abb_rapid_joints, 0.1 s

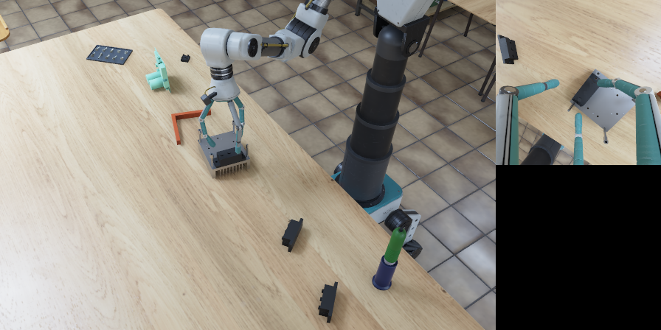R joints 23 1 -22 98 23 -110 125, 548 -46 119, 5 25 -97, -7 -96 -26, 83, tips 0 -48 199, 41 24 199, -41 24 199. Torso joints 482. Base. Camera 1092 882 1141, -38 -58 -72, -84 54 1
MoveAbsJ [23.4,0.6,-21.7,97.8,23.0,-109.6,124.6], vmax, fine, tool0;
g_MoveTo 83.1;
Set_thumb [0.0,-48.3,199.3];
Set_index [41.4,23.8,199.1];
Set_middle [-41.3,24.2,199.2];
Set_torso [482.4];
Set_base [0.0,0.0,0.0];

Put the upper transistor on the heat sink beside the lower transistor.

MoveAbsJ [25.4,2.9,-26.0,98.7,26.4,-110.1,113.6], vmax, fine, tool0;
g_MoveTo 83.7;
Set_thumb [0.0,-48.5,199.3];
Set_index [41.7,23.9,199.1];
Set_middle [-41.6,24.2,199.2];
Set_base [-0.1,0.0,0.0];
